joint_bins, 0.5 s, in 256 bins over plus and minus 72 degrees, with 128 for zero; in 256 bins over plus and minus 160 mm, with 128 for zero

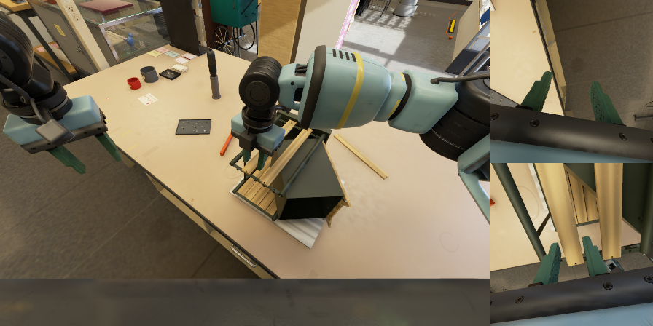R joints 115 17 -92 92 93 -87 -68, 484 -24 185, -4 3 -100, -60 -80 0, 33. L joints 120 63 -83 120 -81 99 -93, 419 297 269, 0 0 -100, -49 87 0, 56. Torso joints 426. Base. Head 0 52. Camera 179 0 568, 62 0 -79, 0 -100 0

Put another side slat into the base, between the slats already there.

135 131 134 121 133 119 118 103 128 128 128 128 128 128 128 129 128 128 128 128 128 128
